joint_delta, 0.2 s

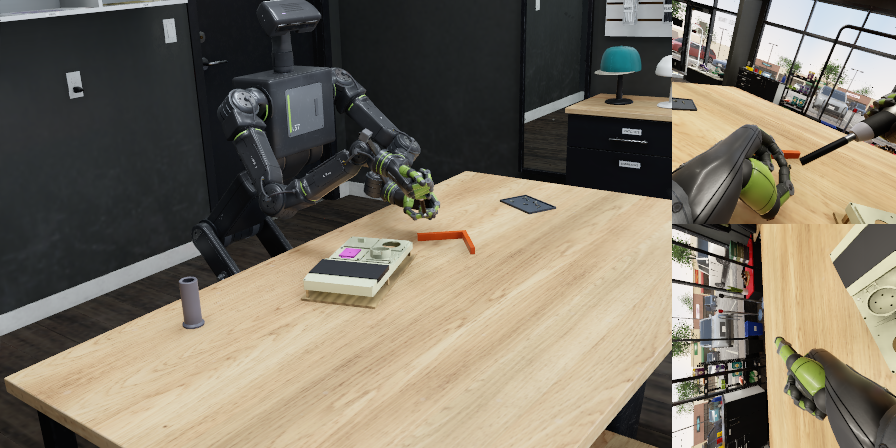R joints 41 15 -18 88 4 -53 150, 721 -200 226, 87 47 13, 43 -61 -67, 0, tips 66 95 80, 22 34 71, 5 29 65, -11 29 65, -28 40 72. L joints 52 6 -81 81 -26 -68 149, 604 -96 66, 67 -59 -46, -73 -64 -24, 0, tips 18 -39 106, 19 -52 108, 7 -44 68, -10 -42 60, -22 -40 54. Torso joints 338. Base. Camera 1712 -1724 731, -62 71 -32, 76 64 -6

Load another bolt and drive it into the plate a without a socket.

R492494499505486496506500t498500500i500503495m500504493r500503496l500500499 L500500500500500501500500t501497498i500502499m500500500r500500500l500500500
